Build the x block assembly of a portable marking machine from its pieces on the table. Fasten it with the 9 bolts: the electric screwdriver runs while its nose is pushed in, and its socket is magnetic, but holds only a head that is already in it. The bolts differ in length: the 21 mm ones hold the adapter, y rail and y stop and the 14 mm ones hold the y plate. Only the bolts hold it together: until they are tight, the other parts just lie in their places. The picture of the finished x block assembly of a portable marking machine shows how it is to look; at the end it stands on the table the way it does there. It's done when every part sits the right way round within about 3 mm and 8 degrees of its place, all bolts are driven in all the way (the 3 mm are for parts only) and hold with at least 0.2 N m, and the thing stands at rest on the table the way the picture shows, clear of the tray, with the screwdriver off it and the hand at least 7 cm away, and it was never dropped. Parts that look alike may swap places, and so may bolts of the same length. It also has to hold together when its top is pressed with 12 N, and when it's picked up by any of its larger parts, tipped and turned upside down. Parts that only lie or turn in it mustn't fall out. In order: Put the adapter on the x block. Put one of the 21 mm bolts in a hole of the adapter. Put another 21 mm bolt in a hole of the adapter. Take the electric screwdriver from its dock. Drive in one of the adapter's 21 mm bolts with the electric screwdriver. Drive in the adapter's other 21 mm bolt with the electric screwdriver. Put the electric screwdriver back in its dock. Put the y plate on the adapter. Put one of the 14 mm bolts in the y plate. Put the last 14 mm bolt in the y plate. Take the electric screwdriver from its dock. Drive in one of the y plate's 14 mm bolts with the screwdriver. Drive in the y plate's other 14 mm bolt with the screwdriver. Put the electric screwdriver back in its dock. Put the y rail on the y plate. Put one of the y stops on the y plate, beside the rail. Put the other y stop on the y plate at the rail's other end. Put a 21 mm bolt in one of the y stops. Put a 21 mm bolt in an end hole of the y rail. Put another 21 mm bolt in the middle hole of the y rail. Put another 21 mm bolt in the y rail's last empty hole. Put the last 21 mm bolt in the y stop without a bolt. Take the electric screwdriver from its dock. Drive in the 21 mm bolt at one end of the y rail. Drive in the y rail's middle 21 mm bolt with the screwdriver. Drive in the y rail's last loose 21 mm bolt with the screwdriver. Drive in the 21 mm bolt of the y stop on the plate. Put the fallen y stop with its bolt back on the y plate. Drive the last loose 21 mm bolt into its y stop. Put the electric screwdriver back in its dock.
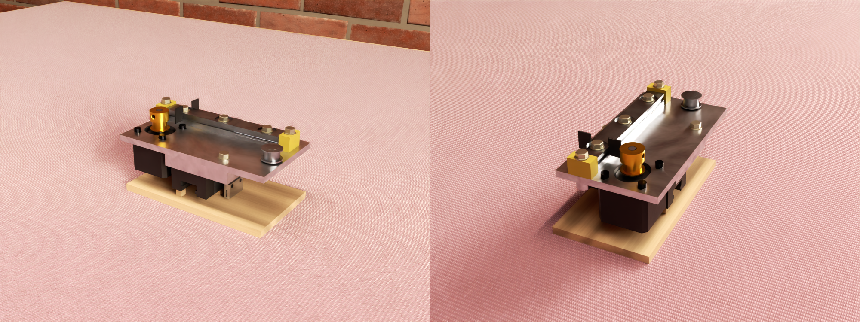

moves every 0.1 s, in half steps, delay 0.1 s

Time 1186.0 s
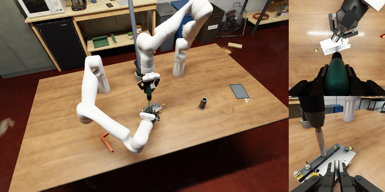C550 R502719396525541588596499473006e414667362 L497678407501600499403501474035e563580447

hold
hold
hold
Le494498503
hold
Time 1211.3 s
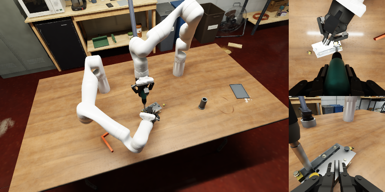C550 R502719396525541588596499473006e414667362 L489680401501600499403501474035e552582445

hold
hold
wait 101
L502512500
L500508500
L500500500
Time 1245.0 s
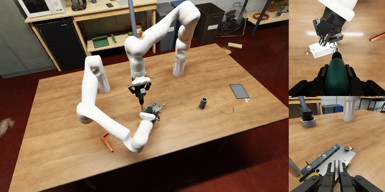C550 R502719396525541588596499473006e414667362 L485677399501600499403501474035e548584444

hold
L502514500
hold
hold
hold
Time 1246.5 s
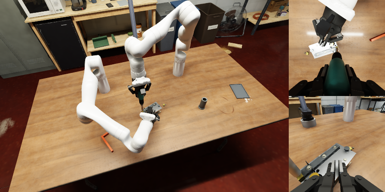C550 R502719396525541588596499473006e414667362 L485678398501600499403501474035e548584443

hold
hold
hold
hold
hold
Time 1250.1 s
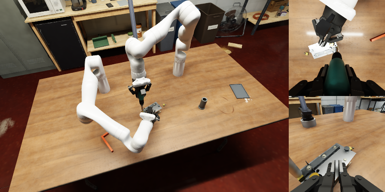C550 R502719396525541588596499473006e414667362 L485679399501600499403501474035e548584444

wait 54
L502514500
L500510500
L500500500
L502488502
L504472501
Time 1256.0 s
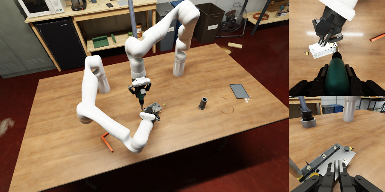C550 R502719396525541588596499473006e414667362 L485678399501600499403501474035e547583444

L510452500
L519436494
L531444490
L550454485
L564456484
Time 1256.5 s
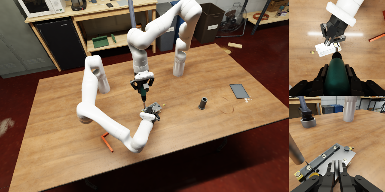C550 R502719396525541588596499473006e414667362 L490667397501600498403501474035e550581447

L574462483
L580468480
L581470477
L583472477
R500508500 L587474476
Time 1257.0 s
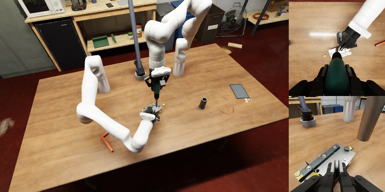C550 R502719396525541588596499473006e414667362 L511658392501600498403500474035e561576452

R500506500498500502504 L589478476
R500500500 L589480478
R500492498 L589480478
R499480496 L592484479
R499466494e496486499 L592488479
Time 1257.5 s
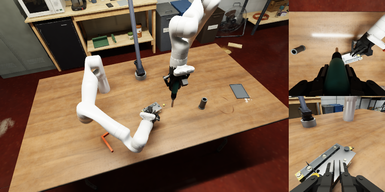C550 R502718396525542587596500473011e414667362 L534653387501600498403500474035e572574456

R498460488 L590494482
R497456484498500500517 L593500483
R500458488494504501500 L593508485
R505460493491510504500 L589510484
R511470502483518507500 L574510485
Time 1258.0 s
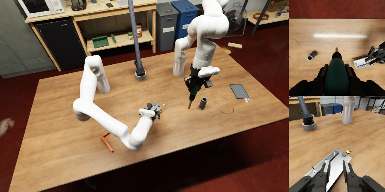C550 R502708393527545585596500471027e413660362 L559653383501600498403500474035e583575458

R518476509477524510500 L562510485
R524484518474528513500e453420512 L544508486
R526494520472530515500 L527506491
R528498521470530516500 L513504494
R527500526471532517500
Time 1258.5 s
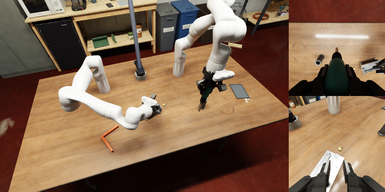C550 R507703397537565566587501450027e403641365 L571656379501600498403500474035e589577457

R527502528471534519500 L502500500
R529504527470536524500e552348572
R531506527470538528500e587330602
R529506527473538529500e609344623
R525510528475536531500e617374629
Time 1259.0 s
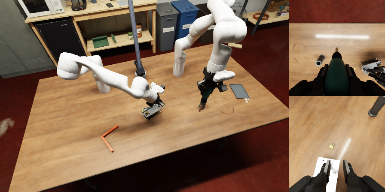C550 R515705405536587535566502425027e413605380 L572656379501600498403501474035e589577457

R525508528477532529500e617406629
R523508524479532528500e611434622
R522508522483530529500e608458613
R523512524485530529500e608480604
R525514526485530531500e609498598
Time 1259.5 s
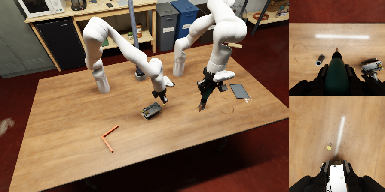C550 R521707411518598511541503409027e442584411 L572656379501600498403501474035e589577457

R526518530486532533500e612516594
R526522534488532537500
R522528533490530536500
R517532525493526530500
R513532518494520523500
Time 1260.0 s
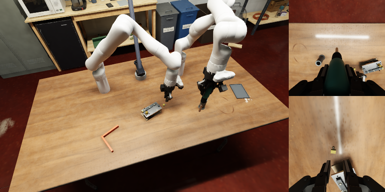C550 R527712419489599500513501401027e468590431 L572656379501600498403501474035e589577457

R506534509497512515500
R501528506499506508500
R498520498
R500512500
hold
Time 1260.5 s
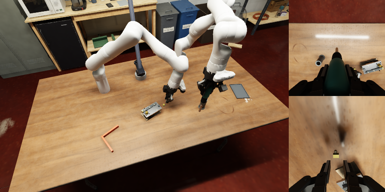C550 R528719421480598499505500400027e479599434 L572656379501600498403501474035e589577457

hold
hold
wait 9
R498504500
R498512500
R498522500500500502500
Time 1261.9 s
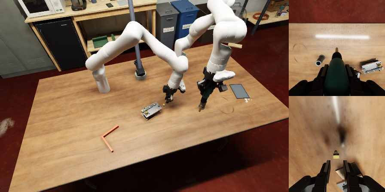C550 R528720421480598499505500400027e479599434 L572656379501600498403501474035e589577457

R496534503
R496536503
R494536503
R494526499500498500500
R494522499
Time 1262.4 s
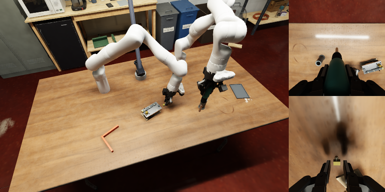C550 R527727421479598499505501400027e482603433 L572656379501600498403501474035e589577457

R498514498500500500500
R500508500
R500504500
hold
hold
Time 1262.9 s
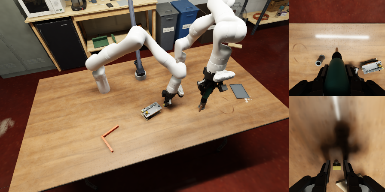C550 R526731421478598500506501400027e483605433 L572656379501600498403501474035e589577457

R500500500500500500473
hold
hold
hold
hold
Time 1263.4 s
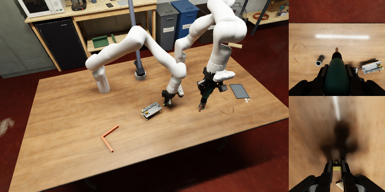C550 R526731421478598500506501400016e483605433 L572656379501600498403501474035e589577457

hold
hold
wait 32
R500498500
R500494500
R500486500499500496500
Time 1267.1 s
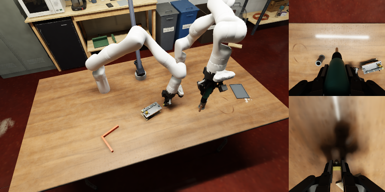C550 R526731421478598500506501400016e483605433 L572656379501600498403501474035e589577457

R500478500501500492500
R498468500502500487500
R494460499501498484500
R493448497501492482500
R490444492501484484500
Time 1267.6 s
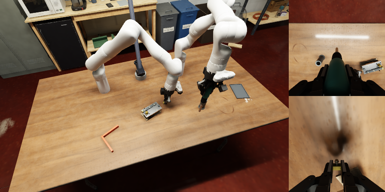C550 R526723421489599500507501400016e476597432 L572656379501600498403501474035e589577457

R487440486503474485500
R482440481504466489500
R481440475504458489500
R479442471504452489500e428476450
R479450471508450486500e416488426
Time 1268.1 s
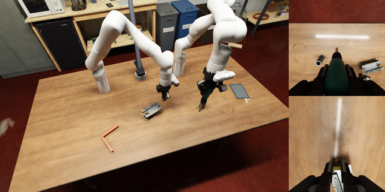C550 R522708416501600501537501407016e459584429 L572656379501600498403501474035e589577457

R481456471513452483500e409500413
R484466479517458481500e412516408
R487478484519464480500e418530403
R490486488521468480500
R489490486525470479500
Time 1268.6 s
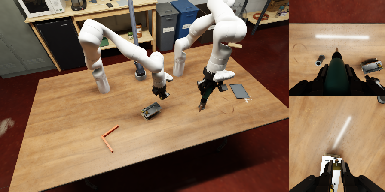C550 R517698410514598516570501429016e437585407 L572656379501600498403501474035e589577457

R489492486527470479500
R487494486529470481500
R488496488531468480500
R487500486533468482500
R485504484539468481500
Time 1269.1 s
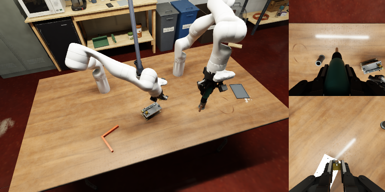C550 R514696407523587544588501452016e423599387 L572656379501600498403501474035e589577457

R483508483545468482500
R480518479550474483500
R478526482554482482500
R478534480556488484500
R480540479554494484500
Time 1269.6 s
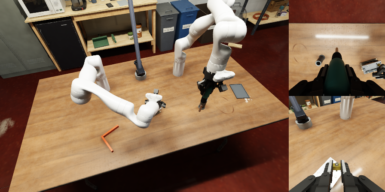C550 R509699401523557579596499472016e419632368 L572656379501600498403501474035e589577457

R482544481549496487500
R487548482541498491500
R490550488530498495500
R493548495518498497500
R498538502510500500500
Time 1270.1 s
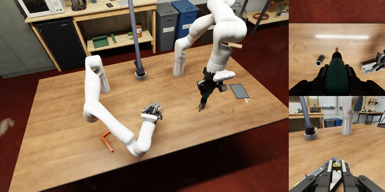C550 R505710395525523594597499474016e422666364 L572656379501600498403501474035e589577457

R501528504504500501500
R501518504
R500512502
R500506502
hold
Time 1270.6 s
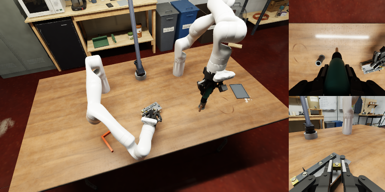C550 R505715396525521595597500474016e424673364 L572656379501600498403501474035e589577457

hold
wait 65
R500502502
R500504502
R500506502
R500506500
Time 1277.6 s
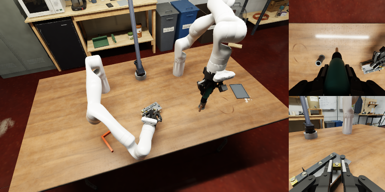C550 R505716396525521594597500474016e424673364 L572656379501600498403501474035e589577457

R500506500
R500506502
R500508502
R500506500
R500506500
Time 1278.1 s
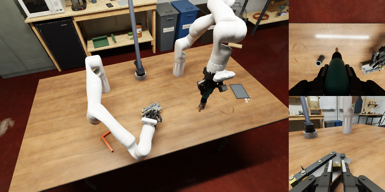C550 R505717397525521595597500474016e424674364 L572656379501600498403501474035e589577457

R500506500
R500506500
R500504500
hold
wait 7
R500502500500500500514
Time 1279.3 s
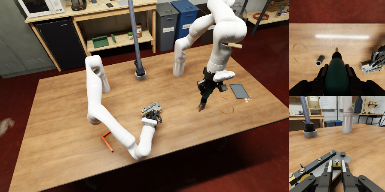C550 R505719397525521595597500474016e424675365 L572656379501600498403501474035e589577457

R500502500500500500508
hold
hold
hold
hold
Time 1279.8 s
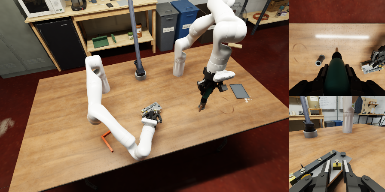C550 R505719396525521595597500474024e425675365 L572656379501600498403501474035e589577457

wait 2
R500502500
R500496500
R498490498
R498478498
R500470498e491486497
R501464496
R499462492
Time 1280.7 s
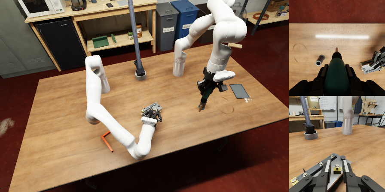C550 R505714396525521595597500474024e423673364 L572656379501600498403501474035e589577457

R498466490
R499476494
R500486498
hold
hold
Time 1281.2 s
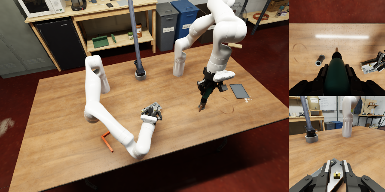C550 R505707395525521594597499474024e423668364 L572656379501600498403501474035e589577457

R500500500
hold
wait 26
R500500500498500500500
R500498502494500501500
R501496504487500504503
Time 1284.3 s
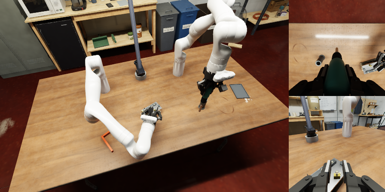C550 R505707395525522594597499474024e423668364 L572656379501600498403501474035e589577457

R501494506477500508500
R501490508467500510500
R501488508457500512500
R501488508450500513500
R501488508446500516500
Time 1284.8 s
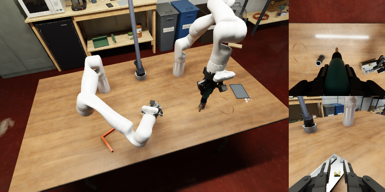C550 R505705397522548585597500475027e419651364 L572656379501600498403501474035e589577457

R501488508444500516500e499364541
R504486509442500517500
R504486509442500517500
R504486509442498515500
R501490506444498514500
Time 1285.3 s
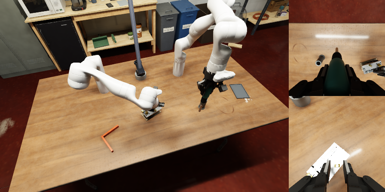C550 R506702399512586549597501475027e421615376 L572656379501600498403501474035e589577457

R501494508446500514500
R502500510451500513500
R501506508459498511500
R501512504469498510500
R502518502481500506500
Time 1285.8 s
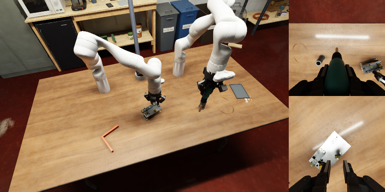C550 R506702401501600509597501476027e432592397 L572656379501600498403501474035e589577457

R500520500488500502500
R500518498
R500510502
R500506500
hold
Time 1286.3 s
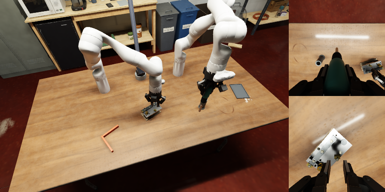C550 R506706401499600501597501476027e437590401 L572656379501600498403501474035e589577457

hold
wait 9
R500504500
R502512500
R500524500498500500500
R500532500
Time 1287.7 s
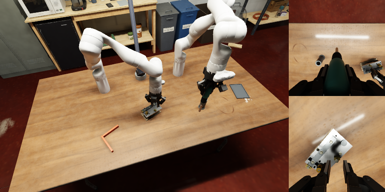C550 R506708401499600501597501476027e437590400 L572656379501600498403501474035e589577457

R500534500
R500530500
R500524500
R500520500498500500500
R500512500
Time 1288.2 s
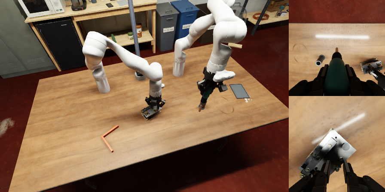C550 R506716401499600500597501476027e440593399 L572656379501600498403501474035e589577457

R502506502
hold
R500500500
R500500500500500500473
hold
hold
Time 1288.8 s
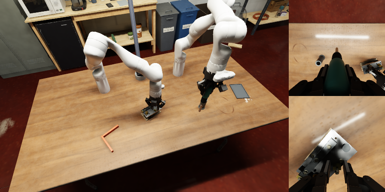C550 R506717401499600500597501476027e442594399 L572656379501600498403501474035e589577457

hold
hold
hold
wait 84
R500496500
R500494500
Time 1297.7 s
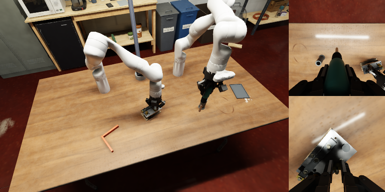C550 R506717401499600500597501476016e442594399 L572656379501600498403501474035e589577457

R500488500
R500484500
R502478502500502500500
R503476504500504500500e490494502
R501478508500510500500
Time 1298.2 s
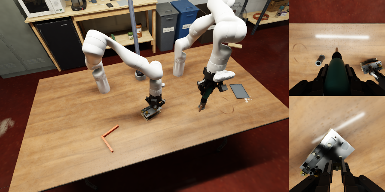C550 R507713402499600500597501475016e440592400 L572656379501600498403501474035e589577457

R502480512500520500500
R506484521502530500500
R509486527500536500500
R510494531500544500500
R510496533500548500500
